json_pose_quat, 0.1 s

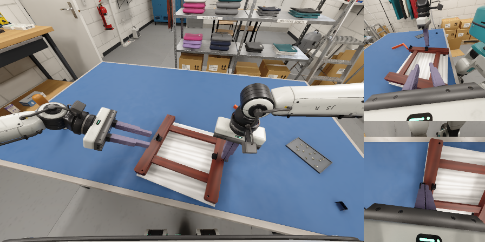R 371 -162 89, 0 1 -100, 35 94 1, 1. L 401 120 156, 1 -89 -46, -100 -1 1, 34. Base. Camera 148 0 537, 66 0 -75, -1 -100 0
{"right": {"position": [0.371, -0.162, 0.089], "rotation": [0.002, -0.177, -0.984, -0.006], "gripper": 0.001}, "left": {"position": [0.401, 0.120, 0.156], "rotation": [0.369, 0.607, -0.600, 0.369], "gripper": 0.034}, "base": [0.000, 0.000, 0.000]}

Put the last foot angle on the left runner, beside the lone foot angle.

{"right": {"position": [0.372, -0.160, 0.088], "gripper": 0.000}}
